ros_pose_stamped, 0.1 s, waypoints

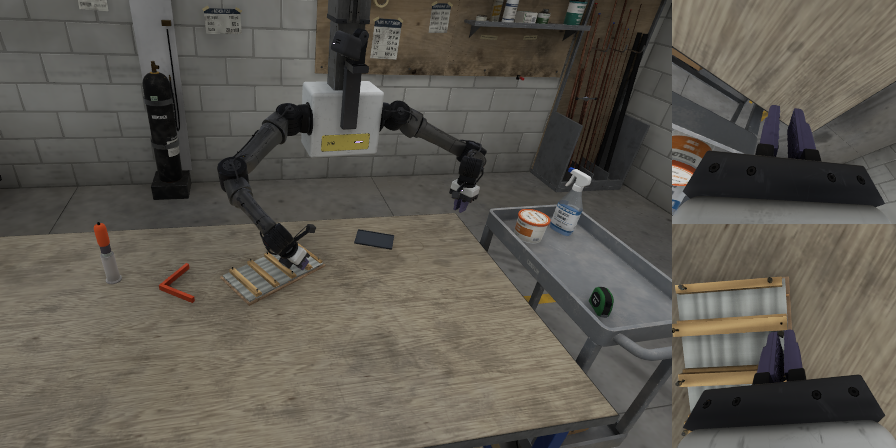R 565 -287 56, -25 51 -82, 85 53 7, 6. L 448 370 139, 0 0 -100, -88 -47 0, 14. Base. Camera 1700 -562 969, -80 27 -54, 28 96 6
right_pose: {position: {x: 0.5653, y: -0.2870, z: 0.0555}, orientation: {x: -0.454, y: -0.840, z: -0.172, w: 0.242}}
right_gripper: {position: 0.0060}
left_pose: {position: {x: 0.4475, y: 0.3704, z: 0.1386}, orientation: {x: 0.856, y: -0.517, z: -0.001, w: 0.001}}
left_gripper: {position: 0.0140}
base: {forward: 0.0000, left: 0.0000, turn_left: 0.000}

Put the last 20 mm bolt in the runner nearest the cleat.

right_pose: {position: {x: 0.5651, y: -0.2869, z: 0.0541}, orientation: {x: -0.455, y: -0.840, z: -0.171, w: 0.241}}
right_gripper: {position: 0.0000}
left_pose: {position: {x: 0.4478, y: 0.3704, z: 0.1390}, orientation: {x: 0.856, y: -0.518, z: -0.001, w: 0.001}}
base: {forward: 0.0001, left: 0.0000, turn_left: 0.000}
